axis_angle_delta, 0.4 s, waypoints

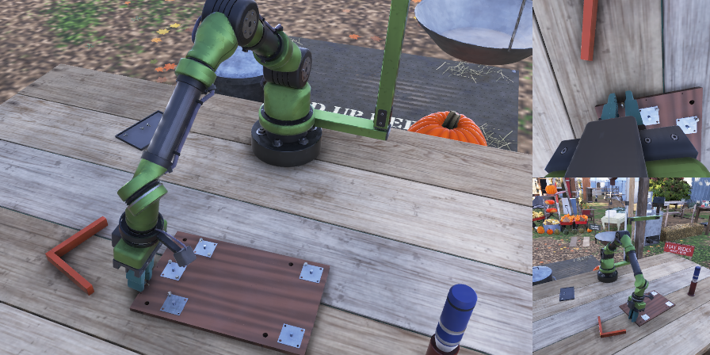R 497 -101 784, 1 -20 -98, -100 -4 -1, 17. Camera 966 331 1502, -72 -29 -64, -36 93 -1

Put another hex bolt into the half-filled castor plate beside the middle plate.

position: 0.0 -0.1 0.3; rotation: 0.95 0.05 0.30 1.7
